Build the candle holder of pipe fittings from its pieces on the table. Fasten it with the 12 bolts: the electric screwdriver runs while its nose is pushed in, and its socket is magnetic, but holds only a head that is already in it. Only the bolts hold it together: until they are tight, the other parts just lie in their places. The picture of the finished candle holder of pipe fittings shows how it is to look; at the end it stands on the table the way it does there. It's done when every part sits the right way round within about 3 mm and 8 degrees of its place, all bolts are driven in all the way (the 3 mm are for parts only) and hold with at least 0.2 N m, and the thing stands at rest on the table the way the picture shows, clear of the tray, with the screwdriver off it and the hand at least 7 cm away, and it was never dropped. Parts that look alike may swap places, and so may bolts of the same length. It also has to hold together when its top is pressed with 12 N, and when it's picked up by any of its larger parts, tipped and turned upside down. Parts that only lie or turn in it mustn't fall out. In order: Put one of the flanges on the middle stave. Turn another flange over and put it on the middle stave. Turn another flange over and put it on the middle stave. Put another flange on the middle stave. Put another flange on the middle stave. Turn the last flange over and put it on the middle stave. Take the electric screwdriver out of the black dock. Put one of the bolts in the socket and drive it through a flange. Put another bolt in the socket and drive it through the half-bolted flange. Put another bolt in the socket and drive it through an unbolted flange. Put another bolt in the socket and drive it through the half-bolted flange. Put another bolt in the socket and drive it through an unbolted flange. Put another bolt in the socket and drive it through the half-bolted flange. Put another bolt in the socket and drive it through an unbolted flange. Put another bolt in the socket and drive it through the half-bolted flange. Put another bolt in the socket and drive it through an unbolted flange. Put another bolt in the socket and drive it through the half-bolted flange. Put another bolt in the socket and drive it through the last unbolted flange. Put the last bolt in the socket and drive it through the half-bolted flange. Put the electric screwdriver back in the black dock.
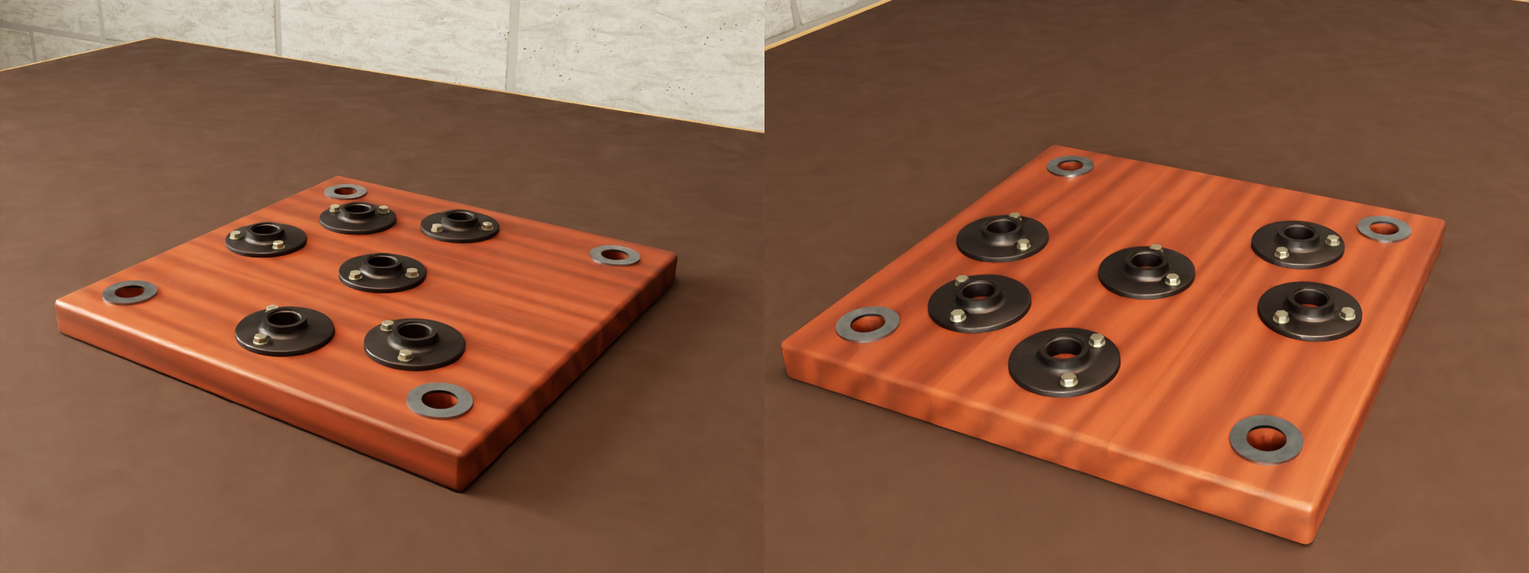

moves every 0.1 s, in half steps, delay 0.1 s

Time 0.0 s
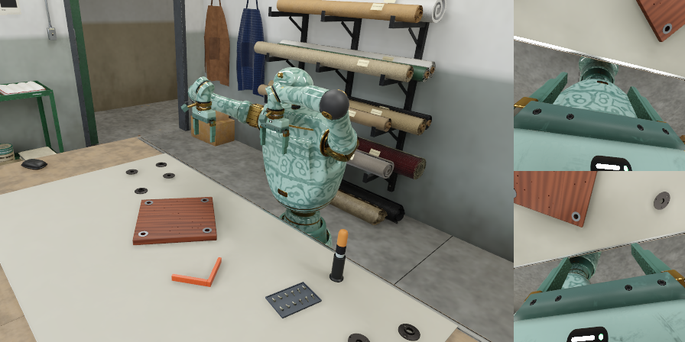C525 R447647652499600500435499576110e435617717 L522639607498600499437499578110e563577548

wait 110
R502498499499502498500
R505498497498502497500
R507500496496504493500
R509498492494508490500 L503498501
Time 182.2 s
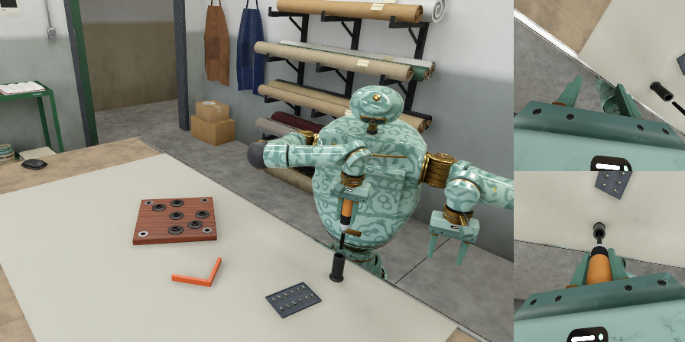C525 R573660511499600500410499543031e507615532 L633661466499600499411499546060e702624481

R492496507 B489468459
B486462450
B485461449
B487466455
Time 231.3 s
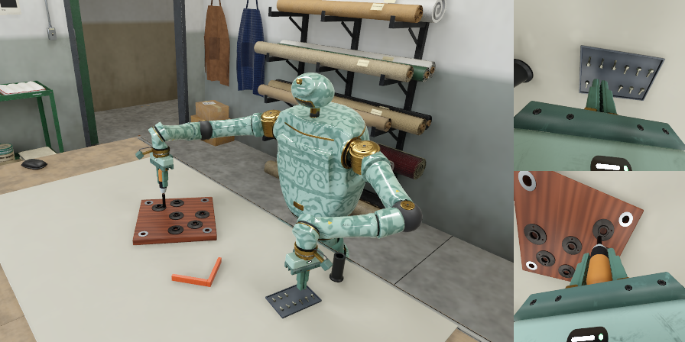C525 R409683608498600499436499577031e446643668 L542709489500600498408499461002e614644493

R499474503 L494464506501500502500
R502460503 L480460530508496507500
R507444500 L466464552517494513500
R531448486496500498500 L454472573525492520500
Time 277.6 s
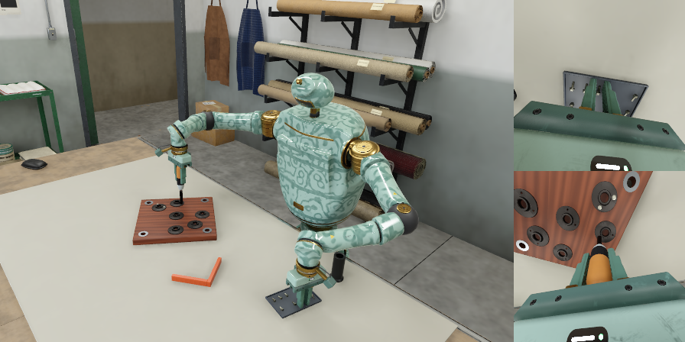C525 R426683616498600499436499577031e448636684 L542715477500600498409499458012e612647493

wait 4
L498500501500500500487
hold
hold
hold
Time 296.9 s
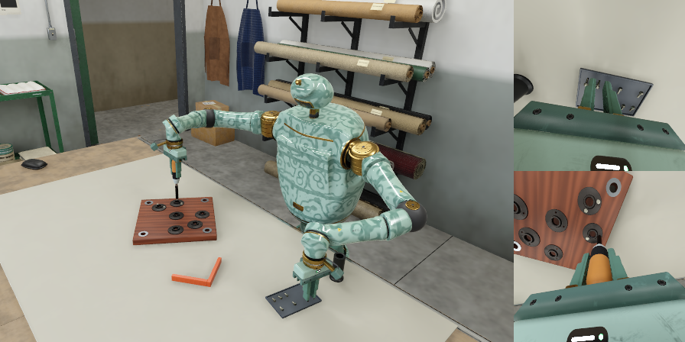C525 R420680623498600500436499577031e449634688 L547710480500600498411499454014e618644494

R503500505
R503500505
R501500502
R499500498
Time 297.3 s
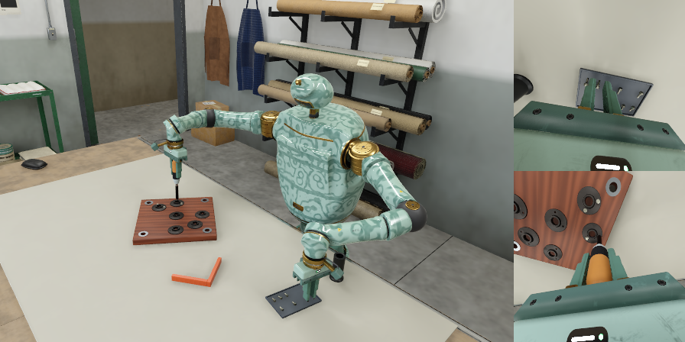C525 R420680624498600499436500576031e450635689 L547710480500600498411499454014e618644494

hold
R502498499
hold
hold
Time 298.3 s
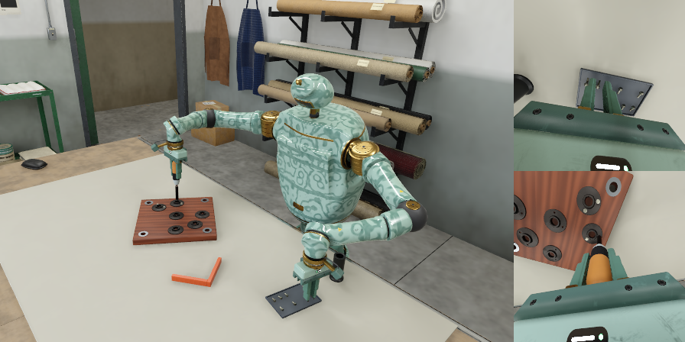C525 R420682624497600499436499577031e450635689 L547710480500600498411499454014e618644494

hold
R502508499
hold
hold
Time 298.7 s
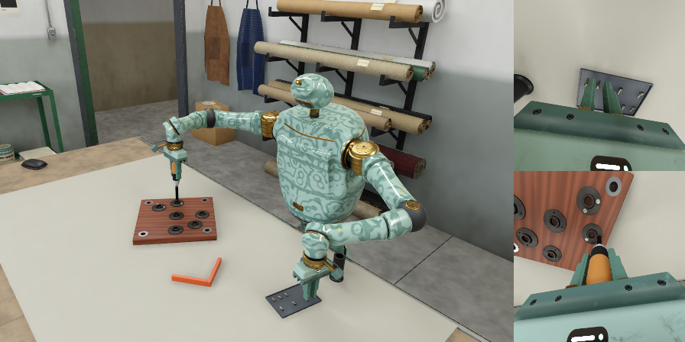C525 R420682624498600499436499577031e449635689 L547710480500600498411499454014e618644494

hold
hold
hold
hold
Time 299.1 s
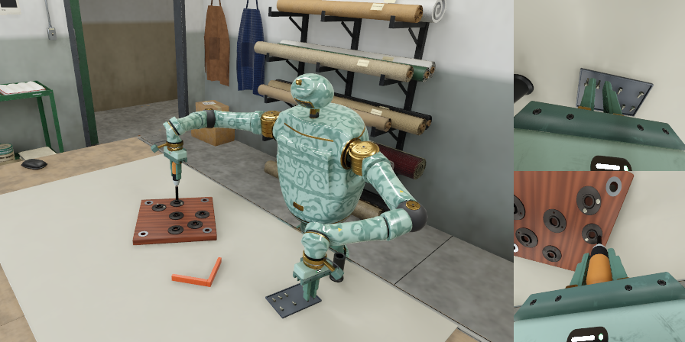C525 R420682624498600499436499577031e449635689 L547710480500600498411499454014e618644494

R501508502
hold
R502508499
R502508499
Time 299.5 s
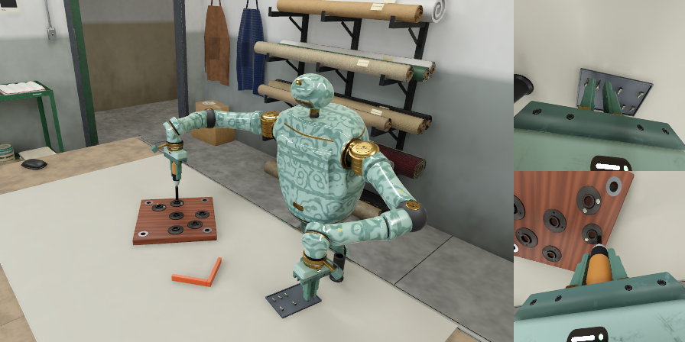C525 R420682624498600499436499576031e450635689 L547710480500600498411499454014e618644494

hold
R501508502
hold
R502510499
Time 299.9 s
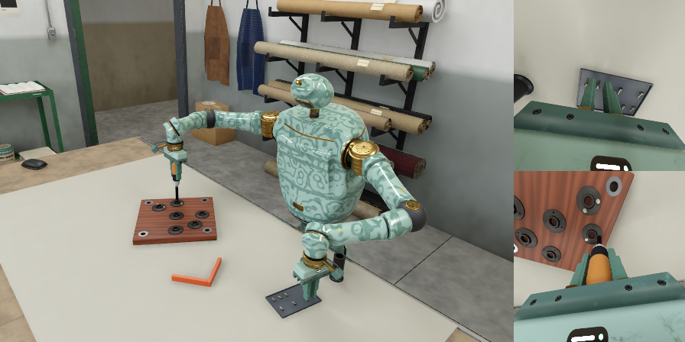C525 R420683624498600499436499576031e450635689 L547710480500600498411499454014e618644494

hold
hold
hold
hold
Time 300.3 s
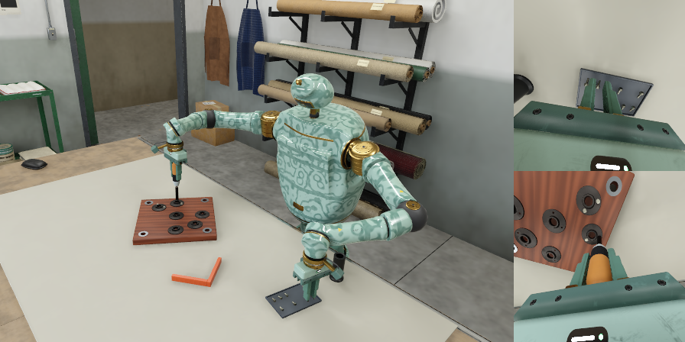C525 R420683624498600499436499576031e449635689 L547710480500600498411499454014e618644494

R501510502
hold
hold
hold
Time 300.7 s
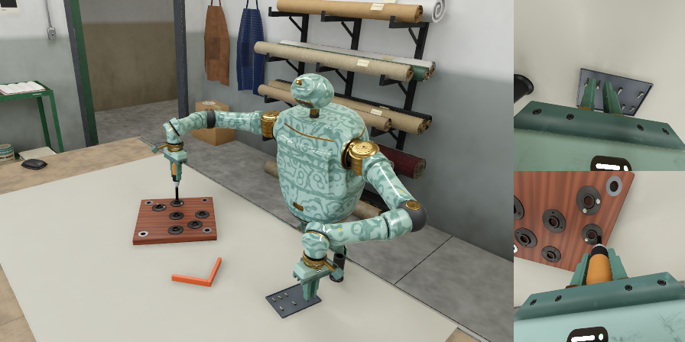C525 R420683624498600499436499576031e450636689 L547710480500600498411499454014e618644494

hold
R502510499
hold
hold
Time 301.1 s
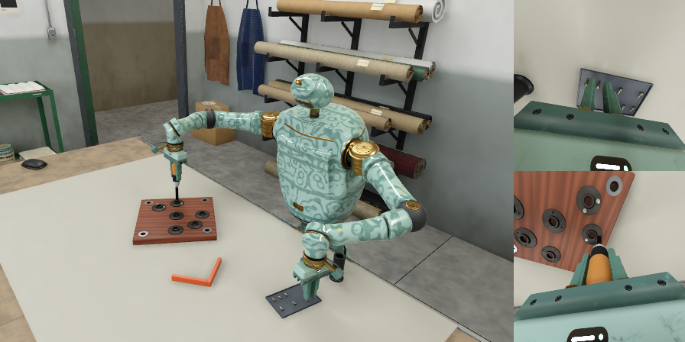C525 R420683624497600499436499576031e449636689 L547710480500600498411499454014e618644494

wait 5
L500502500
L498504501
L498508501
L500510500
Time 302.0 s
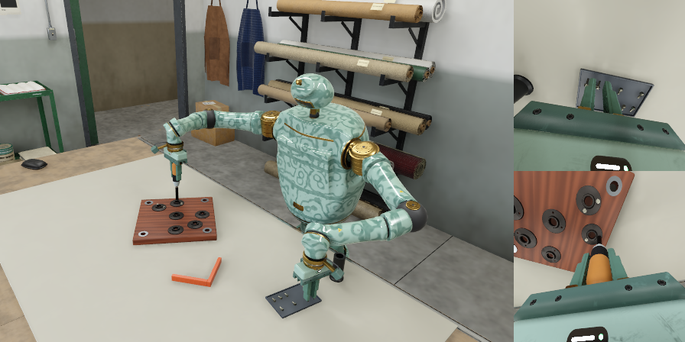C525 R420683624498600500436499576031e449636689 L547711480500600498411499454014e618645494

L502508499
L500508500
L498508501
L497508502
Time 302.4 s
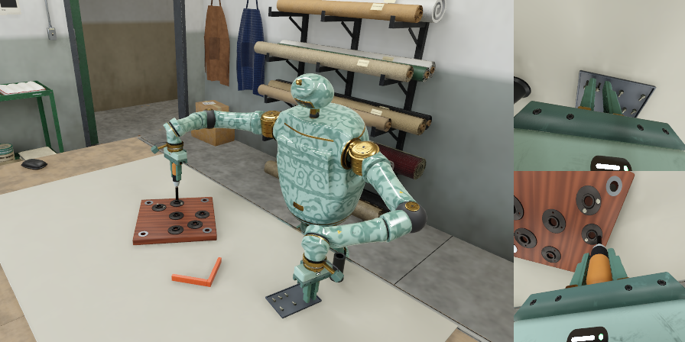C525 R420683624498600500436499576031e449636689 L547713480500600498411499454014e617645494

L498506501
L499506498
L501506497
L502508499
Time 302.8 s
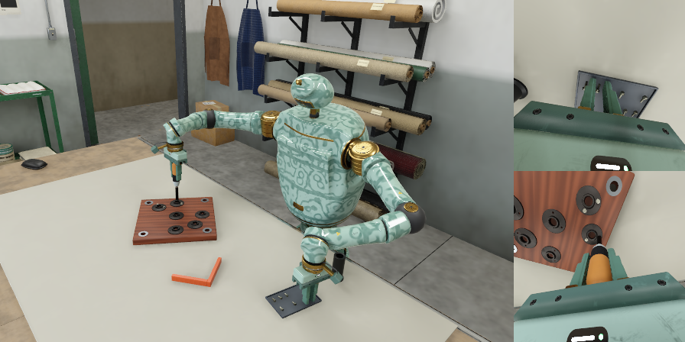C525 R420683624498600499436499576031e449636689 L547715480500600498411499454014e617646494

L500506500
L500500500
hold
hold
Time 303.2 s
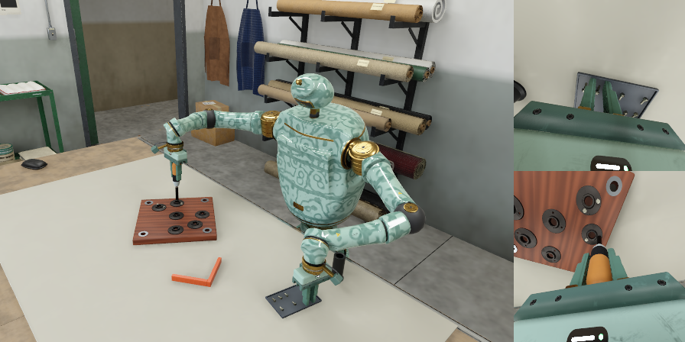C525 R420683624498600499436499576031e449636689 L547715480500600498411499454014e617646494

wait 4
L500500500500500500485
hold
hold
hold
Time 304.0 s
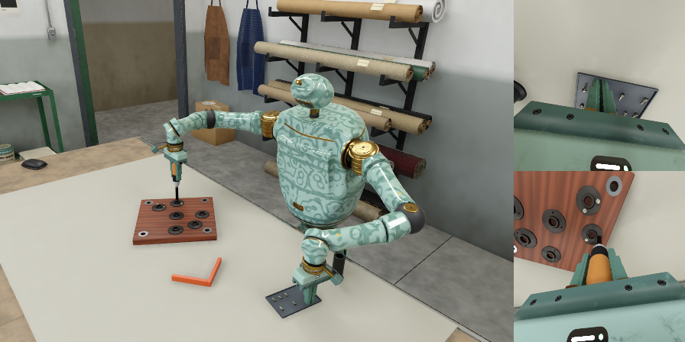C525 R420683624498600499436499577031e449636689 L547715480500600498411499454002e617646494

L498500501
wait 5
L500494500
L501482502
L501474502
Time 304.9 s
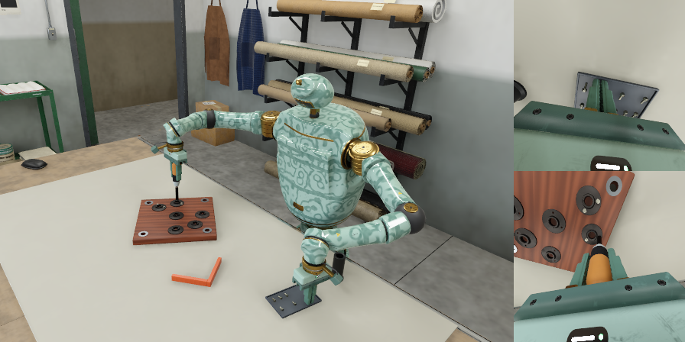C525 R420683624498600500436499577031e449636689 L547714480500600498411499454002e617646494

L500474500
L498482501
L500490500
hold
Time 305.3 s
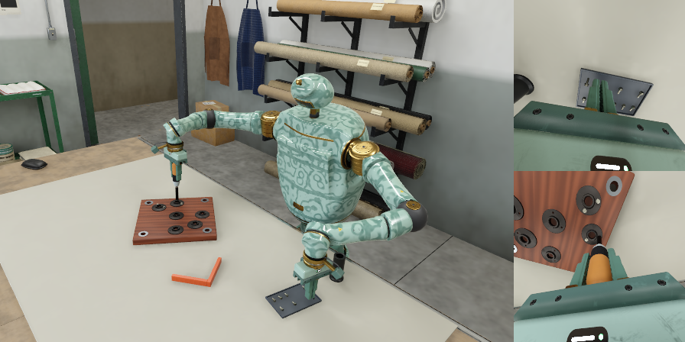C525 R420683624498600499436499577031e449636689 L547710480500600498411499454002e618644494

hold
hold
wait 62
R501506502 L498496501
R500492500 L498478501
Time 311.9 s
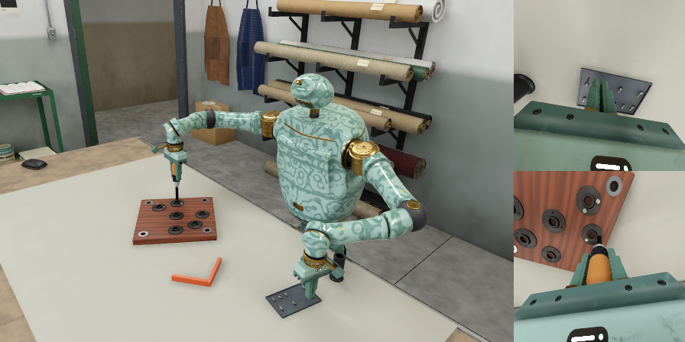C525 R420683624498600499436499577031e449636689 L547709480500600498411499454002e618644494

R500474500 L495462507501500502500
R501456502500500500500 L483462531508498507500
R506440499 L466468557517496513500
R526444480496500498500 L451476579522494517500
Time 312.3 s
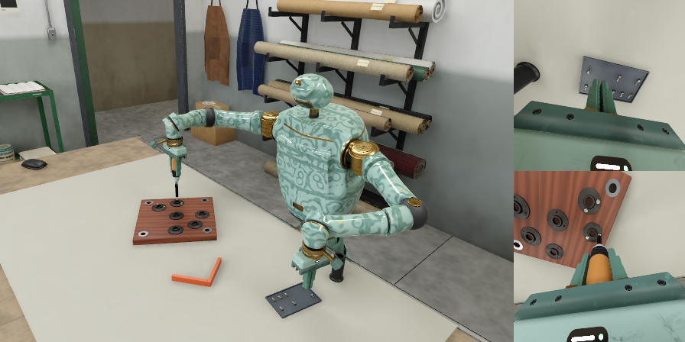C525 R420674624498600499436499577031e449632688 L543701487494600504412497452002e618642493

R549456460493500492500 L441482590525494520500
R567466445491500492500 L439484593528494521500
R578472436490500490500 L437484594529494522500
R584474433490500490500 L440484595527494523500
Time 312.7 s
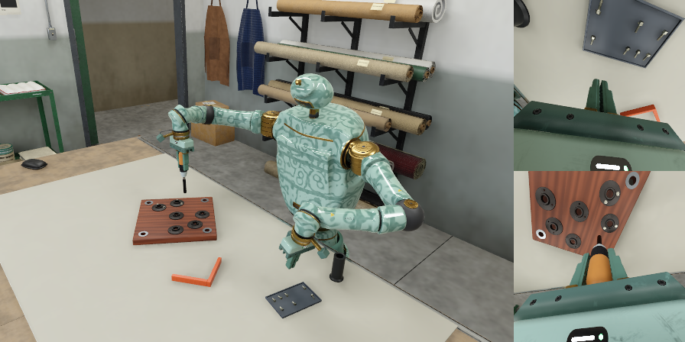C525 R434667612504600493436508576031e447629683 L529698507479595523415494447002e614644493

R585474432488500491500 L440482592528494521500
R582474434488500491500 L442484591528496521500
R580476435489500488500 L443486589528494521500
R581474432489500488500 L442486587528494521500
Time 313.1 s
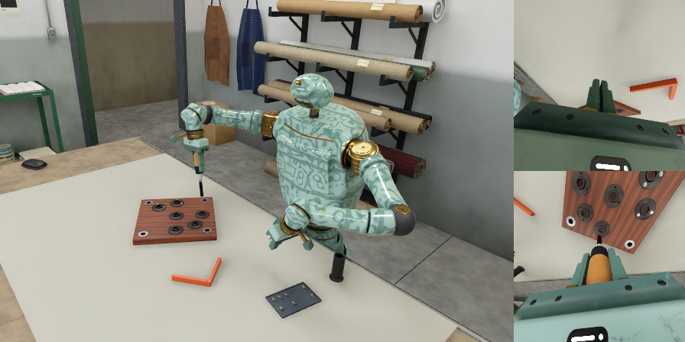C525 R452662597511598485437519575031e445626674 L516694527464584541419493442002e608649493

R580470430488500491500 L442484587528496521500
R577470430488500491500 L440482588528496521500
R574472432487500489500e497500439 L441482585528494521500
R572472433487500489500 L451484575526494517500
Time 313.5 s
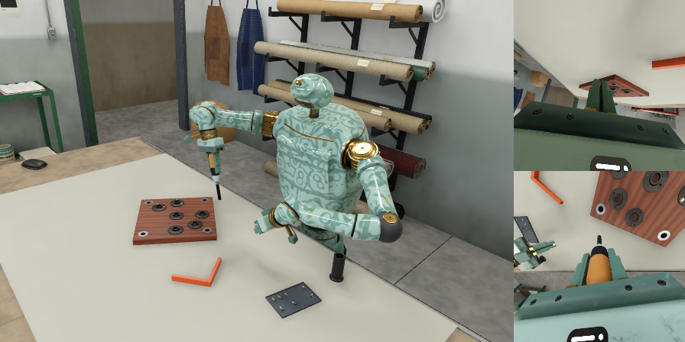C525 R469656582518596477439529573031e444624661 L503690546452568555421494438002e600657495

R571476435487500489500 L460486563522496515500
R565482444490502490500 L472490544516498512500
R551494456492500493500 L483494531509498508500
R531508473494500497500 L490496519505498504500
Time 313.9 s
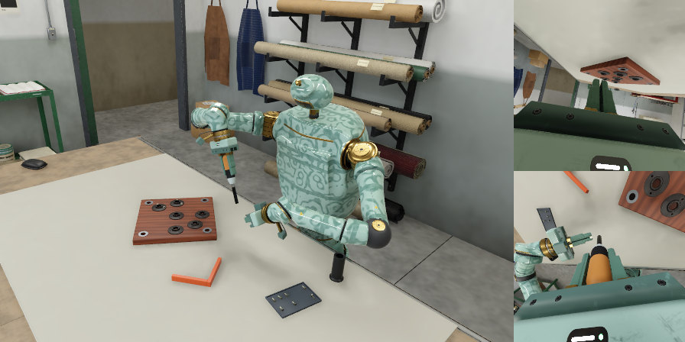C525 R483653570524592470441538571031e445624649 L497688556445556562423496436002e596663498

R515518486 L494496513504500502500
R506516494
R503510498499500498500 L501498502
hold
